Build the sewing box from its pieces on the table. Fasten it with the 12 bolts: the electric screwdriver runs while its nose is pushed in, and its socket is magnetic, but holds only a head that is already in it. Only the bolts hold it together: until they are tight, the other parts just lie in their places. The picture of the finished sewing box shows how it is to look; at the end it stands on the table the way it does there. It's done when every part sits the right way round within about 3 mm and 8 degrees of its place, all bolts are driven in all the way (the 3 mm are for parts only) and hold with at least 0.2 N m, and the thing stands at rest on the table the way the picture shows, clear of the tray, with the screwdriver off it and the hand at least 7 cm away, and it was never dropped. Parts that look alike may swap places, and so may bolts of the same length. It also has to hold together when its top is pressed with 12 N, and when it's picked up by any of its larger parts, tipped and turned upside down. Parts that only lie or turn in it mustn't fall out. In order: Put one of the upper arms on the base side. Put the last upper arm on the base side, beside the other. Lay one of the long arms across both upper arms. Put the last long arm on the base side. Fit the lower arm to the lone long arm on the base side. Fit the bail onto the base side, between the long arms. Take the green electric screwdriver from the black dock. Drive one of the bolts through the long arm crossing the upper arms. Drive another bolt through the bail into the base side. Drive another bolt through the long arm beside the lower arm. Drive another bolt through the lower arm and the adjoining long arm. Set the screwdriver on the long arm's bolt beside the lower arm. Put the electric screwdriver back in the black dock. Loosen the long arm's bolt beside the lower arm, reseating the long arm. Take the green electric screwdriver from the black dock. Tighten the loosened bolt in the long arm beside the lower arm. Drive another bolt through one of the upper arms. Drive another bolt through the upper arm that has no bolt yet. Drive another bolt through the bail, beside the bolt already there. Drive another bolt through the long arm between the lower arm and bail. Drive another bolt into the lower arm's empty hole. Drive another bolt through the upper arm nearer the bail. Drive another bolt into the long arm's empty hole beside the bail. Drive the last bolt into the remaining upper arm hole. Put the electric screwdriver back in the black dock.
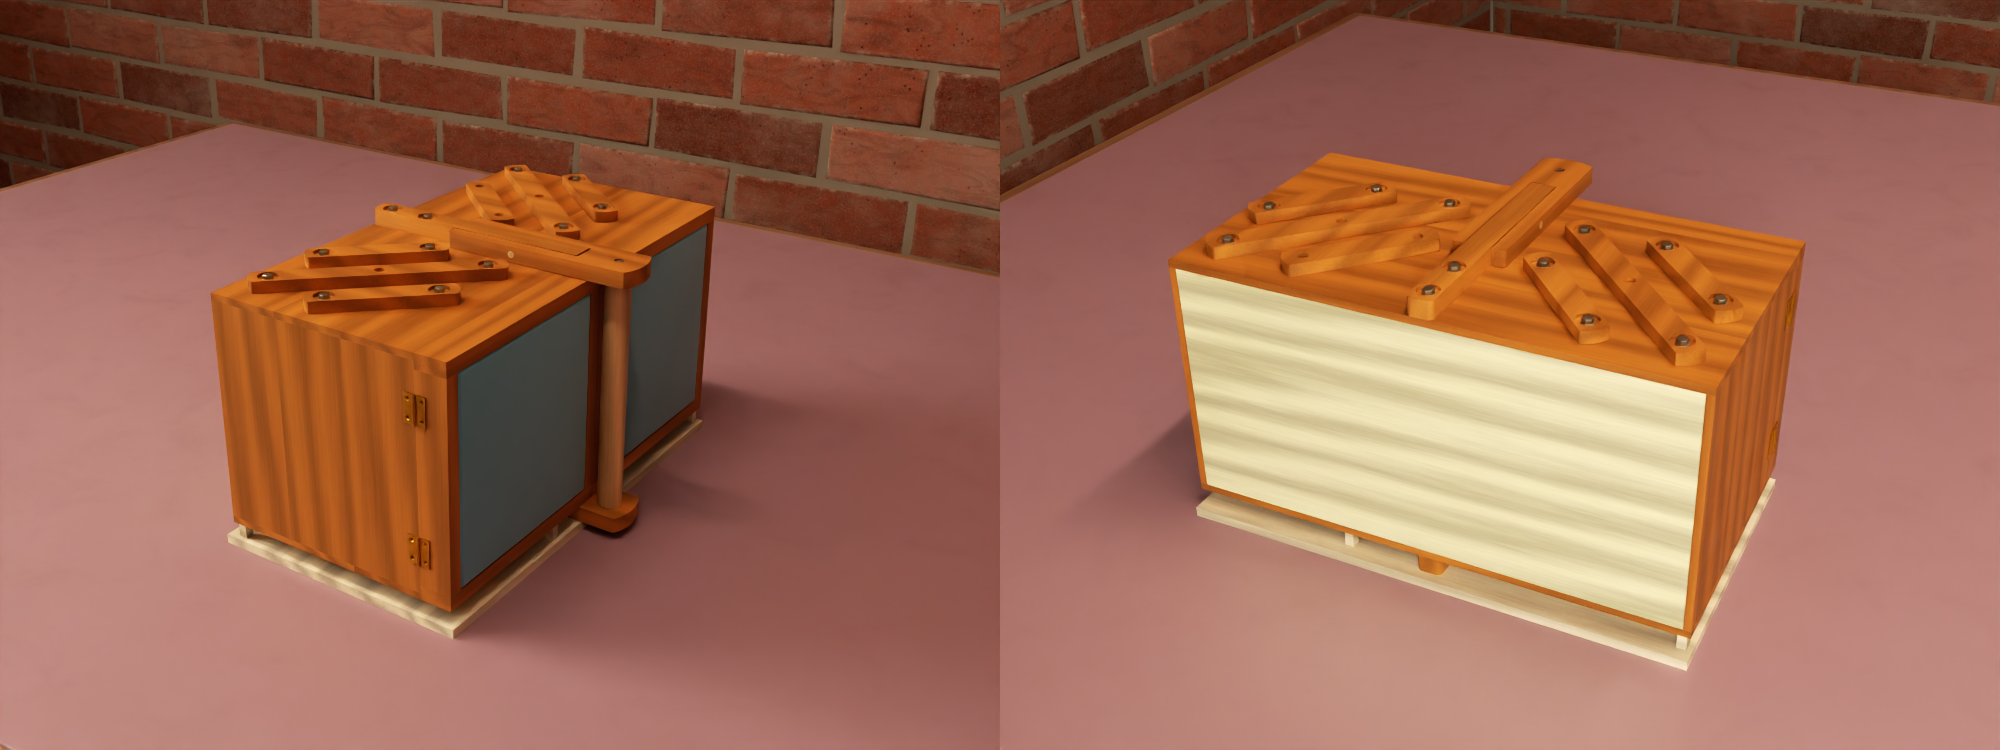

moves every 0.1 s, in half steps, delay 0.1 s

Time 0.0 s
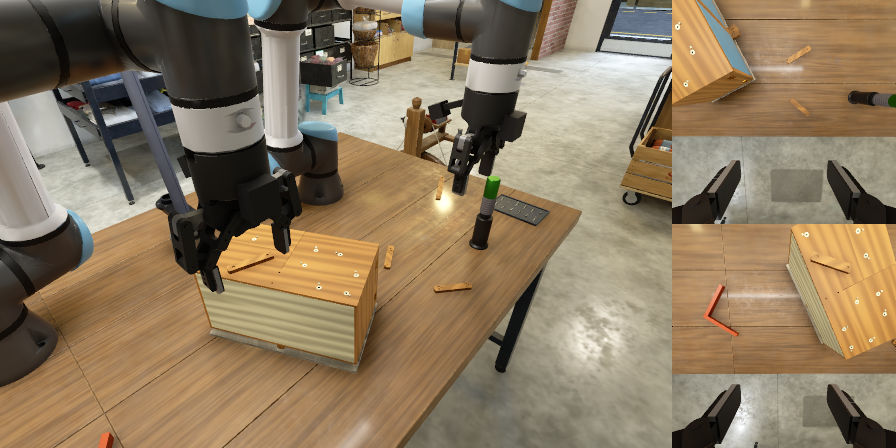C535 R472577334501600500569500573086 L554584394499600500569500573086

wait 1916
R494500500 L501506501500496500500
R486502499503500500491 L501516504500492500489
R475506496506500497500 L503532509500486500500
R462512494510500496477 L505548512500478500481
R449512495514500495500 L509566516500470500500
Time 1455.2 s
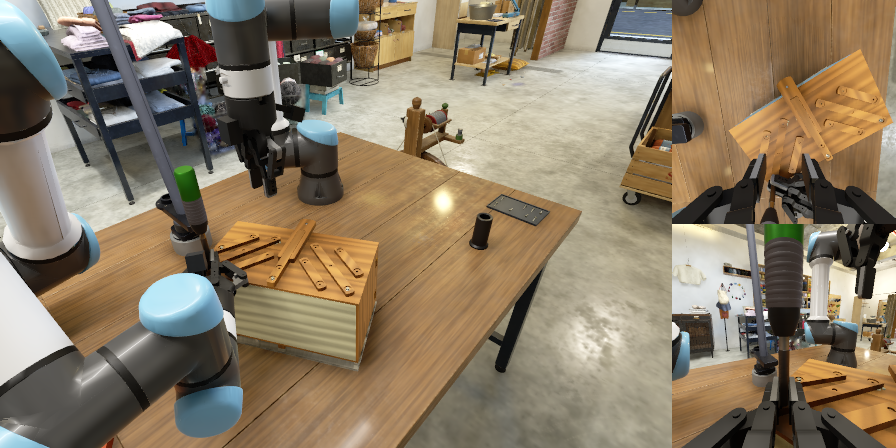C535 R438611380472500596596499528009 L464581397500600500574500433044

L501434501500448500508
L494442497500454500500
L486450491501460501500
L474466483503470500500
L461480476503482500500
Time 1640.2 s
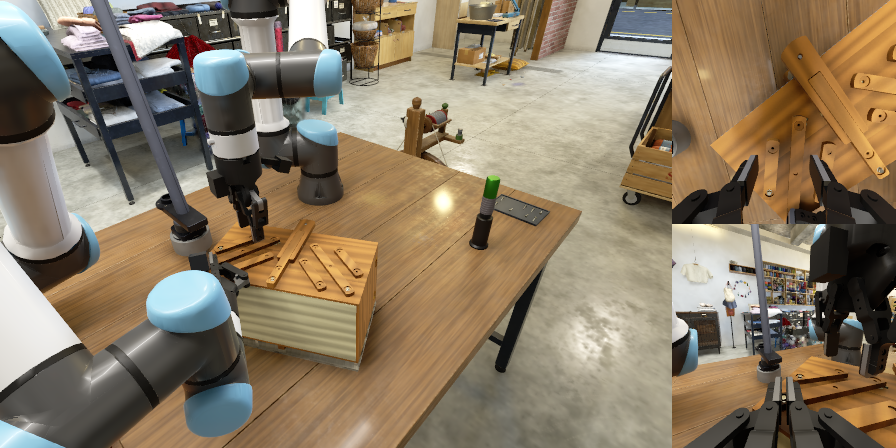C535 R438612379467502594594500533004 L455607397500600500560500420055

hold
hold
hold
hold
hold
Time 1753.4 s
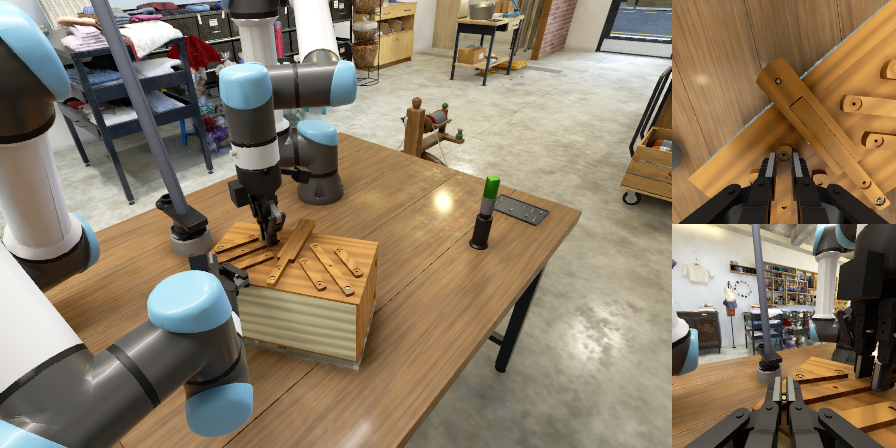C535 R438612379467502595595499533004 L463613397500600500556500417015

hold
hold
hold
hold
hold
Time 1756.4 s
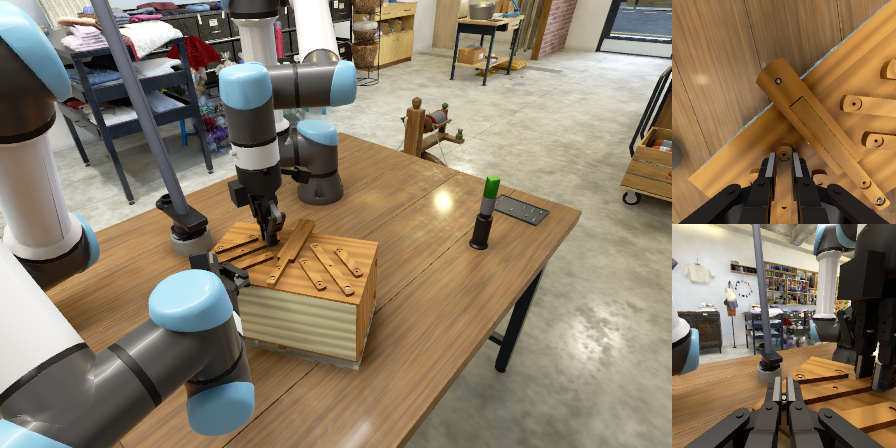C535 R438612379467502594594500533005 L463613397500600500556500417015

hold
hold
hold
hold
R501508501500498500500
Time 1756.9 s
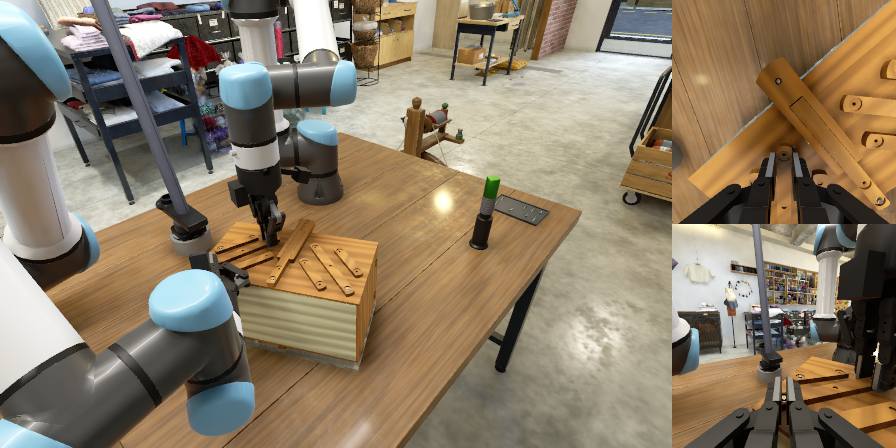C535 R438612379467502594594500533005 L463613397500600500556500417015

hold
hold
hold
hold
hold
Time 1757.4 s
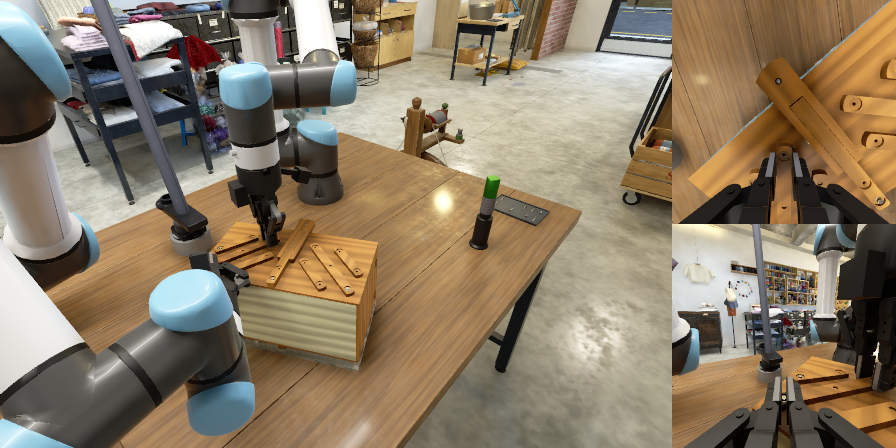C535 R438612379467503594594500533005 L463613397500600500556500417015

hold
hold
hold
L500500500
R501508501500496500500 L498500504500496500500
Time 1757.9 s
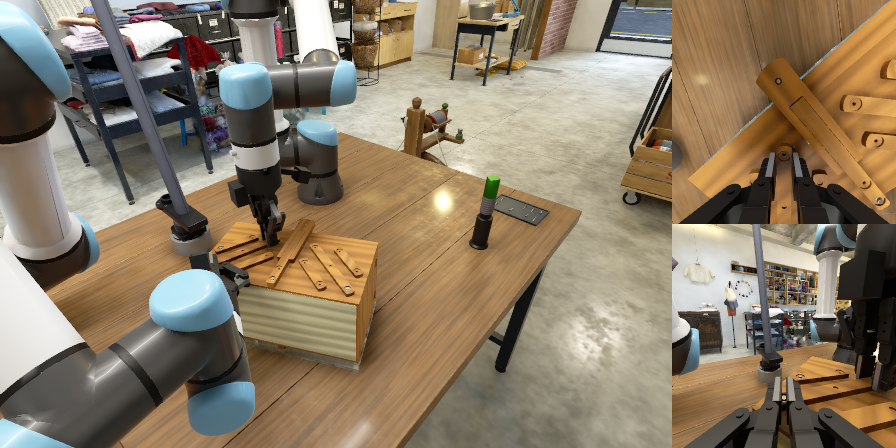C535 R438612379467503594594500533005 L463613397500600500556500417015

L497500506500492500500
L495500507500492500500
L497500506
R501508501500496500500 L497500503500498500500
L500500500500500500500
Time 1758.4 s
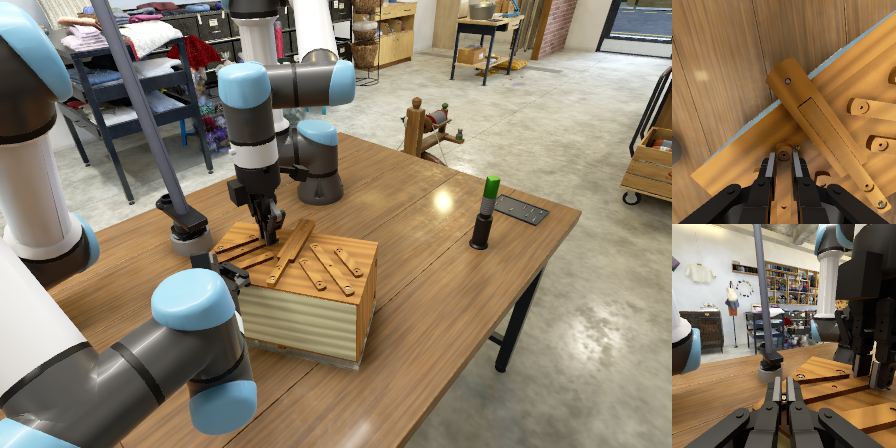C535 R438612379466503594594500534005 L462613398500600500559500420015

L503500497500504500500
R501508501500496500500 L503500494500508500500
L505500493500508500500
R501508501500494500500
hold
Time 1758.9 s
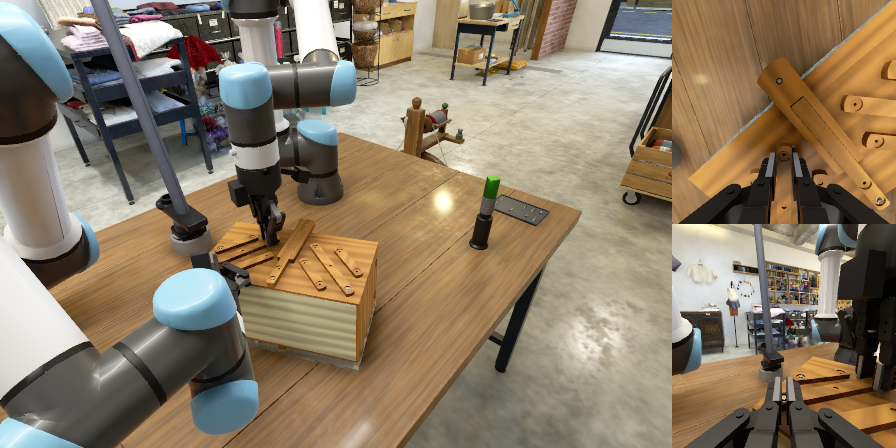C535 R438612379465503594594500535004 L463613397500600500556500417015

L500500500500498500500
R501508501500494500500 L497500503500496500500
L497500506500492500500
L495500507500492500500
hold
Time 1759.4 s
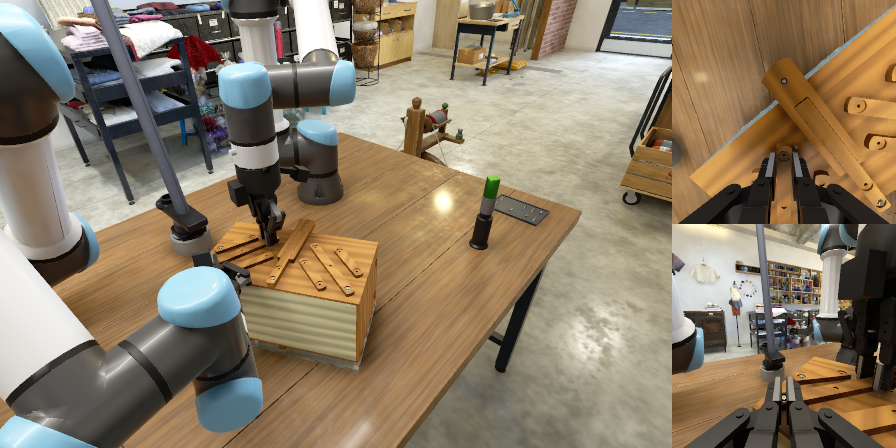C535 R438612379464503593593500536004 L462613398500600500559500419015

R501508501500494500500
hold
L503500497500504500500
R500508500 L504500496500508500500
L505502493500508500500
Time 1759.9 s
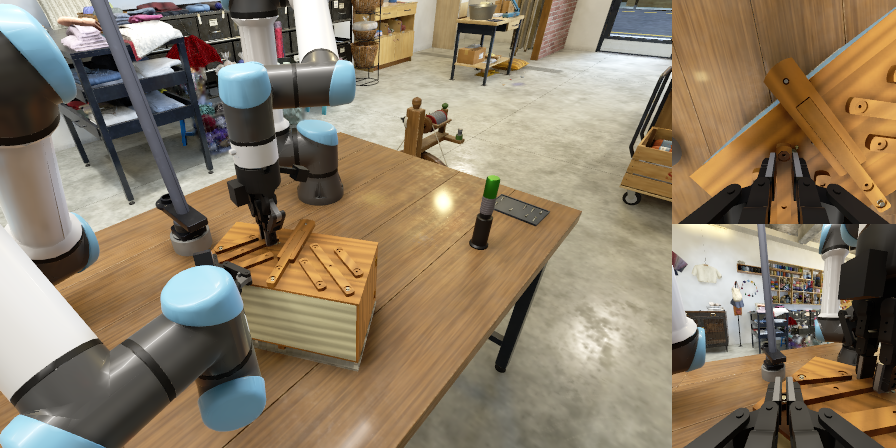C535 R438612379462503593593500538004 L462613398500600500557500418015

R500508500500494500500
hold
L499502501500498500500
R500508500501494501500 L498502504500496500500
L497502506500494500500
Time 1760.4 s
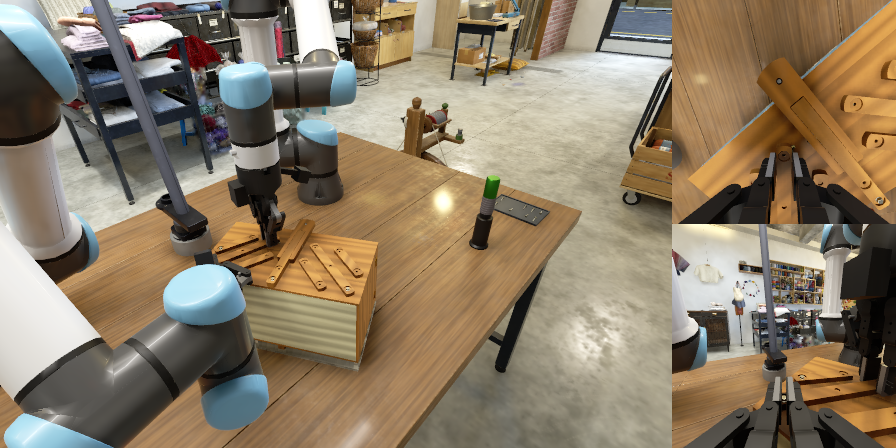C535 R438612379461503592592500539005 L463613397500600500556500417015

L495502507500492500500
hold
R500508500501494501500
L500502500
L503502497501504501500
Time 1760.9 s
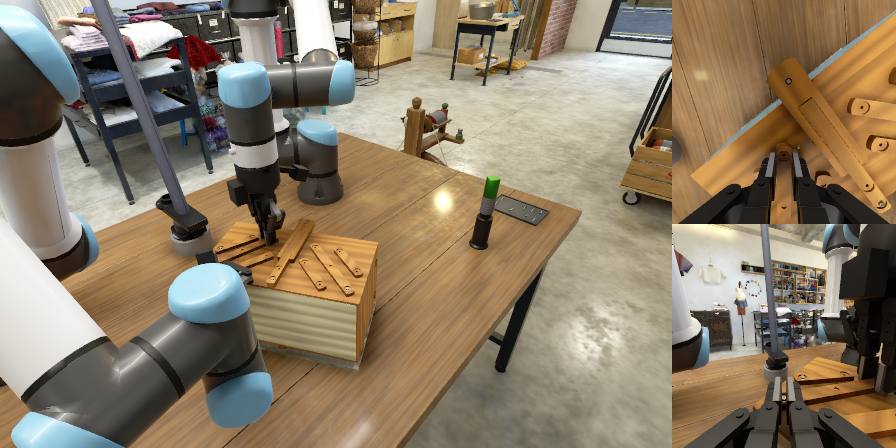C535 R438612379460503591591500540005 L462613398500600500559499420015

L506502495501508501500
L506502495500508500500
R500508500501494501500 L504502496
hold
R501508501 L501502501500498500500
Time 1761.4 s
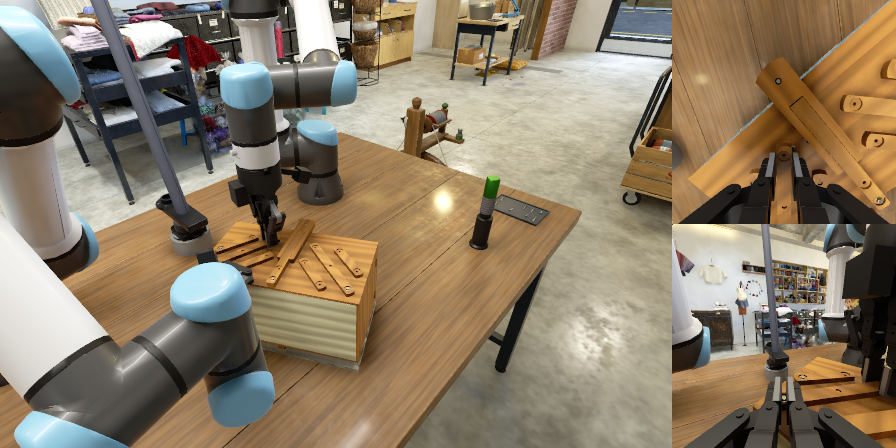C535 R438612379459503591591500541004 L463613397500600500555500417015

R501508501501494501500 L498502504500496500500
L497502506500492500500
L497500506501492499500
R501508501503496500500
L500500500500498500500
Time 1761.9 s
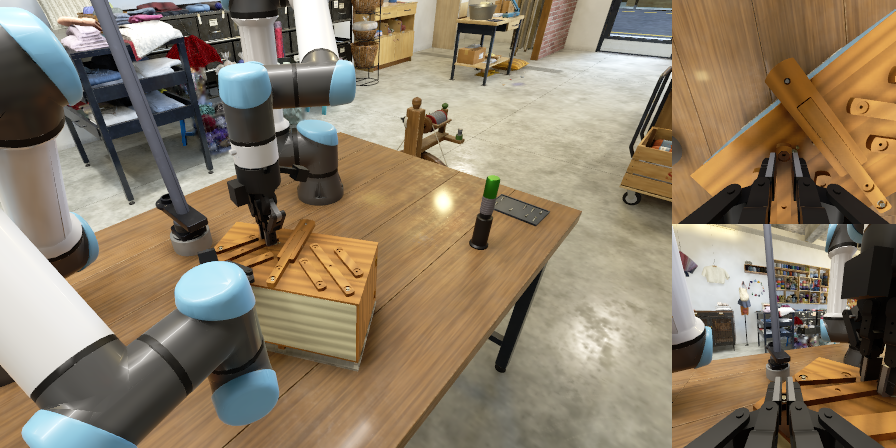C535 R438612379457503590590500543004 L462613398500600500559500419015

R501508501501496501500 L501500499500500500500
R500508500501496501500 L503502497500504500500
L504502496500506500500
R500508500501496501500 L504502496500506500500
R501508501501494501500 L504502496
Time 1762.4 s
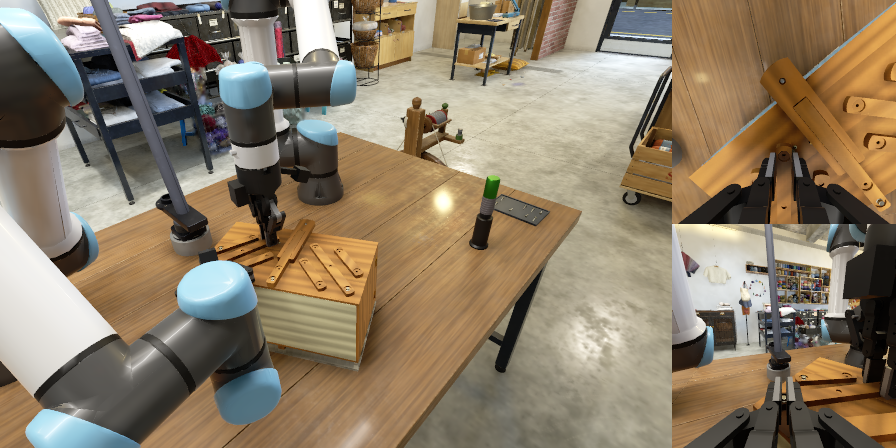C535 R438612379457503590590500543005 L463613397500600500557500418015

L501502499500502500500
hold
hold
hold
hold
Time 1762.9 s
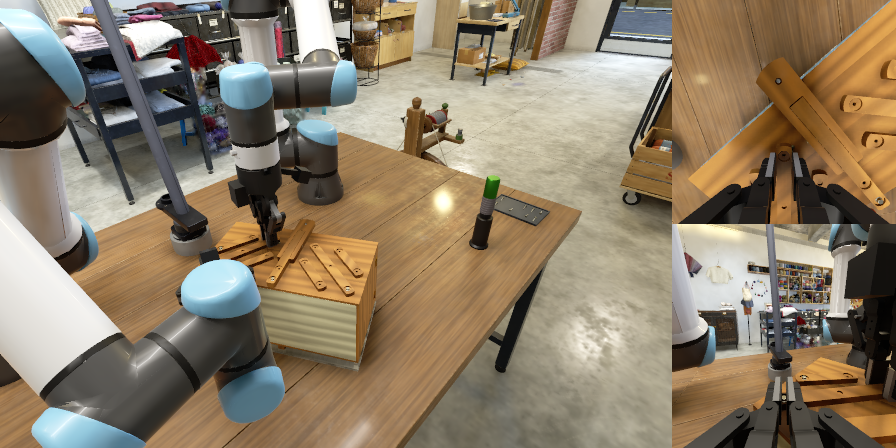C535 R438612379455503589589500545005 L463613397500600500556500417015

hold
hold
hold
hold
hold
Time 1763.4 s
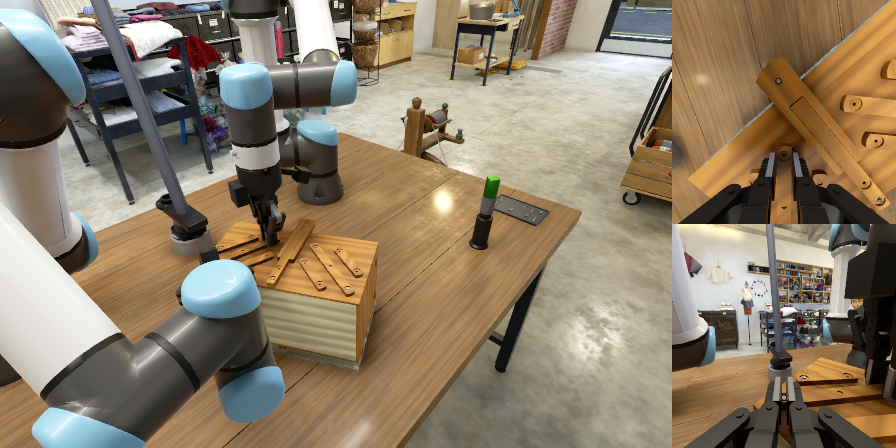C535 R438612379455503589589500545005 L463613397500600500556500417015

hold
hold
hold
hold
hold
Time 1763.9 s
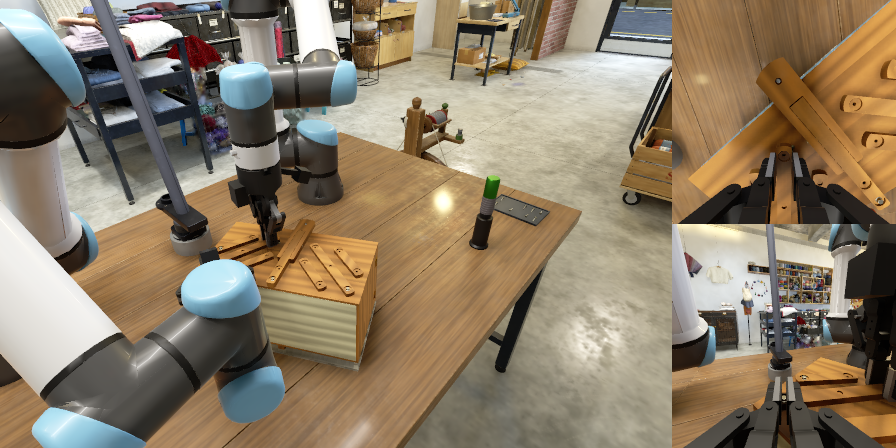C535 R438612379455503589589500545005 L463613397500600500556500417015

hold
hold
hold
hold
hold
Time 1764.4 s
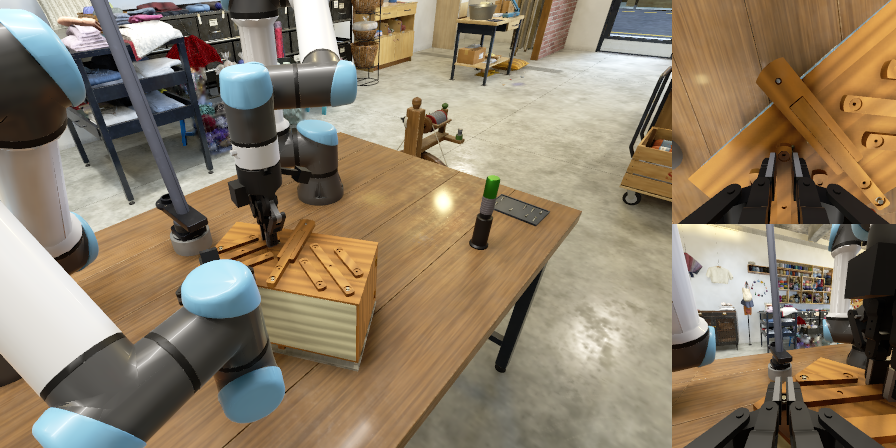C535 R438612379455503589589500545005 L463613397500600500556500417015

hold
hold
hold
hold
hold
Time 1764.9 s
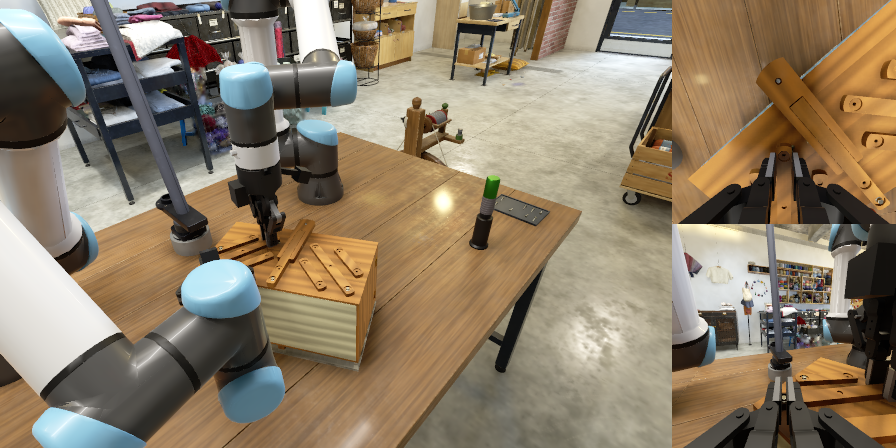C535 R438612379455503589589500545005 L463613397500600500556500417015

hold
hold
hold
hold
hold
